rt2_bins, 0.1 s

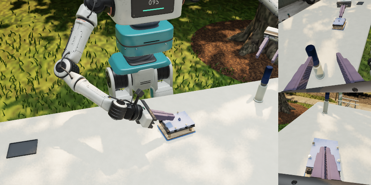R 459 -40 81, -3 90 -44, 100 3 0, 2. L 354 517 204, 41 -75 -52, -88 -47 -1, 64. Base. Camera 1190 -456 831, -75 28 -60, 35 94 0

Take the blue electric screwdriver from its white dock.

0 128 128 128 128 128 128 243 137 132 120 128 129 129 128 128 128 128
